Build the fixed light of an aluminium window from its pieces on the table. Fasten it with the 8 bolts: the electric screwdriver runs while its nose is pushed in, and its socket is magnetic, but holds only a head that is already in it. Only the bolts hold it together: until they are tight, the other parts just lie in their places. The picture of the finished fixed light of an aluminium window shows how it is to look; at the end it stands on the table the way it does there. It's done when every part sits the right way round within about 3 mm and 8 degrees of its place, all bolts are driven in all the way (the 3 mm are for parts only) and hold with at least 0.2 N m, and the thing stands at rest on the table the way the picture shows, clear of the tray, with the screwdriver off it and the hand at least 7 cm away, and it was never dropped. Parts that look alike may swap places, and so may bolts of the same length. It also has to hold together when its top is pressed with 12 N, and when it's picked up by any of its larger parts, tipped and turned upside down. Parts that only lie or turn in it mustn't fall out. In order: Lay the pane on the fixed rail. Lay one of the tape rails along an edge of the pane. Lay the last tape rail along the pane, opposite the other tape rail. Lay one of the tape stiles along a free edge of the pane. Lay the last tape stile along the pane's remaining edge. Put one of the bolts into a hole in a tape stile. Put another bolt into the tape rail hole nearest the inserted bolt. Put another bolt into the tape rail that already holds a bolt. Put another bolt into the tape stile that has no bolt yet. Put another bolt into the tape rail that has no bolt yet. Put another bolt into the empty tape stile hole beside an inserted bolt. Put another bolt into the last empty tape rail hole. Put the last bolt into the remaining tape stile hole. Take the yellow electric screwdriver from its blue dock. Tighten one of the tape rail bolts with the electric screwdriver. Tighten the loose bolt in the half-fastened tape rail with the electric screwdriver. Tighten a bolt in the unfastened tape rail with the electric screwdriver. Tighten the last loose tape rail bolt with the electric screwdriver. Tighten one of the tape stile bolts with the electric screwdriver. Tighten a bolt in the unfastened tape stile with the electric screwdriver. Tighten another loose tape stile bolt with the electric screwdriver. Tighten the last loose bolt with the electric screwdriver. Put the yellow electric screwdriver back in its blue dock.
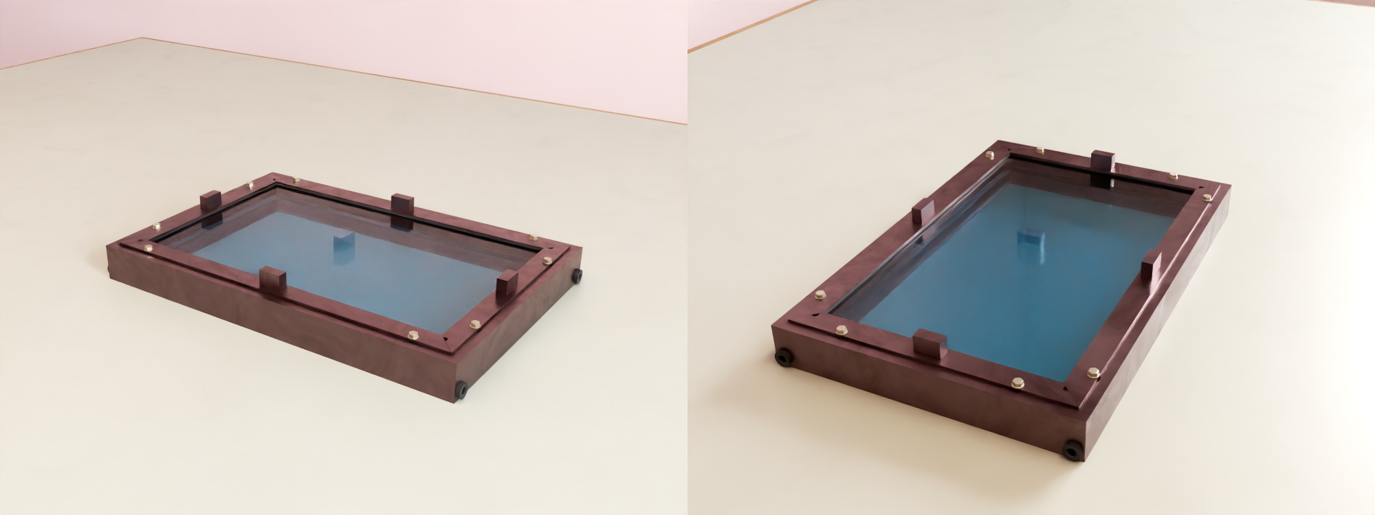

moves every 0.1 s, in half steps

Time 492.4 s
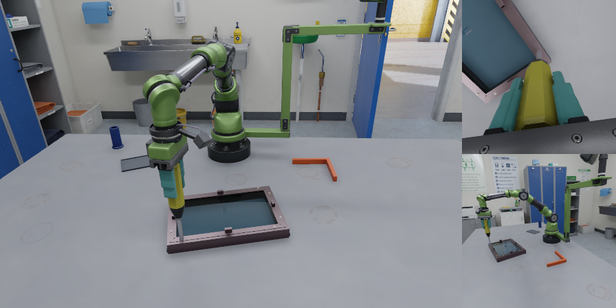C527 R466601409500600499475499403034e491539483

hold
hold
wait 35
R500500500
R500492502
R498478504
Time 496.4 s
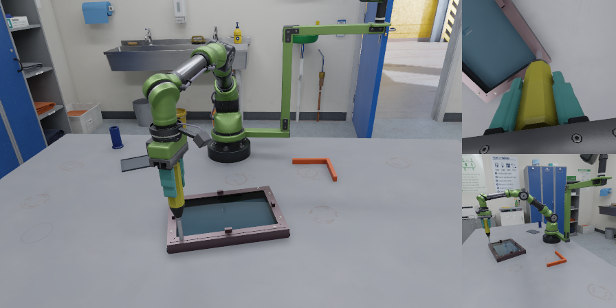C527 R466600409500600499474499403034e491539483

R497460510
R495458525
R491474547
R488488570
R486494586
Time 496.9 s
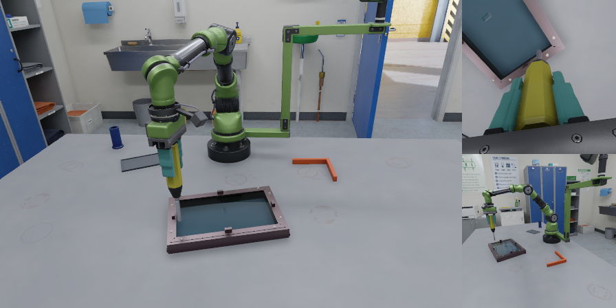C527 R464593422500600499474499403034e492530492

R483494595
R477492599
R477492599
R481494597
R483496582
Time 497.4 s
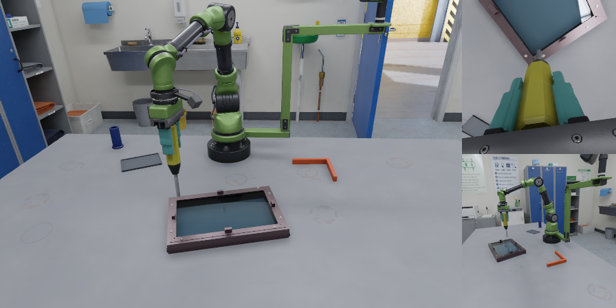C527 R458592449500600499474499403034e492517515

R487502562
R488508540
R492512519
R497510506
hold
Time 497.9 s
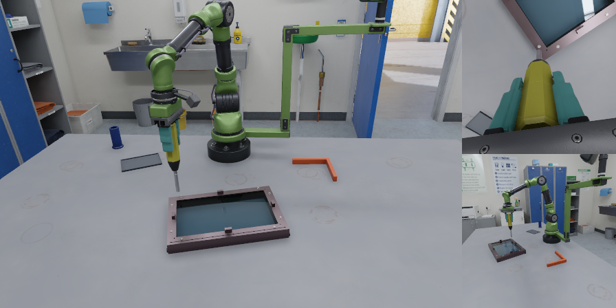C527 R457595457500600500474500403034e491514522

hold
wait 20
R502500498
R504502498
R508504497
R510506497
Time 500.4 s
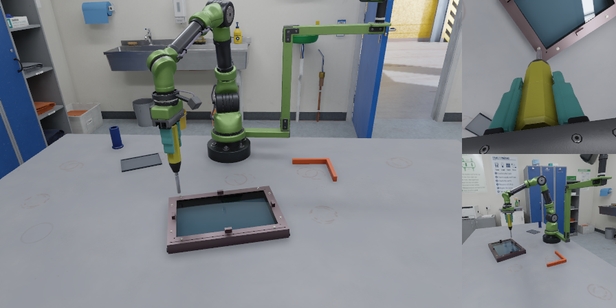C527 R458596456500600500474500403034e491514522

R506504497
R502502500
R500504500
R500504500
R500504500
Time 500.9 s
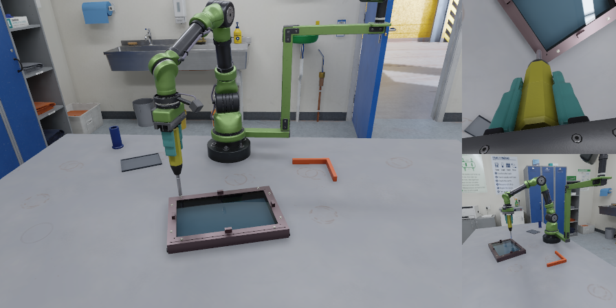C527 R458598456500600500474500403034e491515521

hold
R500500500
hold
R502500500
hold
hold
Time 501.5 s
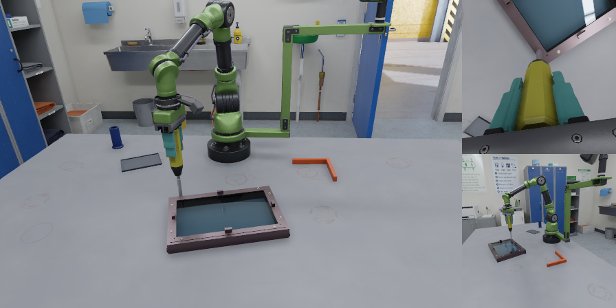C527 R458599456500600500474500403034e492515521

R500498500
hold
hold
hold
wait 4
R500500500
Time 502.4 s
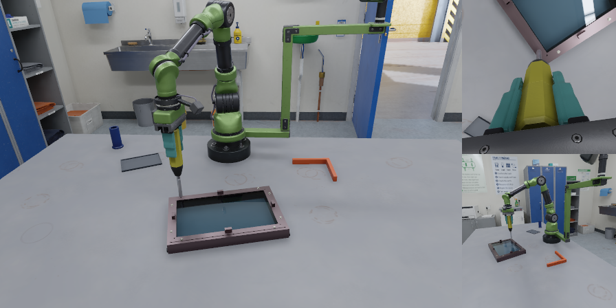C527 R458599456500600500474500403034e492515521

R498502500
R498504500
R500506500
R500508500
R500508502
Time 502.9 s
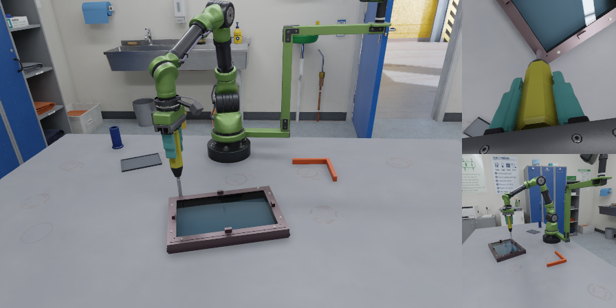C527 R458600456500600500474500403034e491515520

hold
R502506502
hold
hold
hold
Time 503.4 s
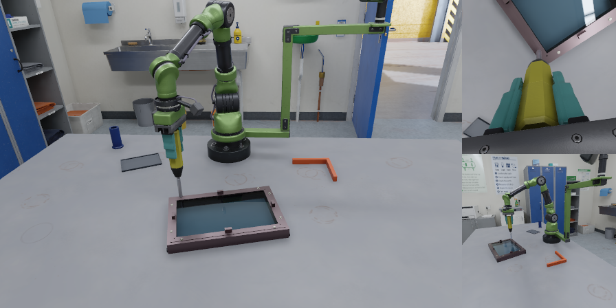C527 R458600456500600499474499403034e491515521

R500506500
hold
hold
R500506502
hold
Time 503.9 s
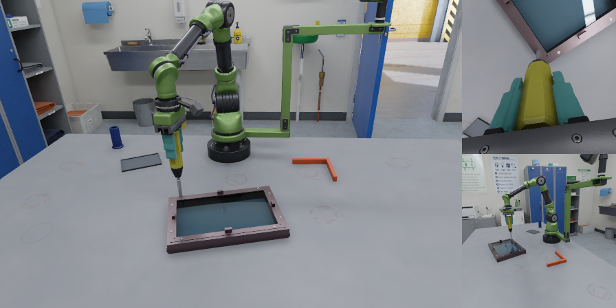C527 R458600456500600500474500403034e491515520

hold
hold
hold
hold
R500506502
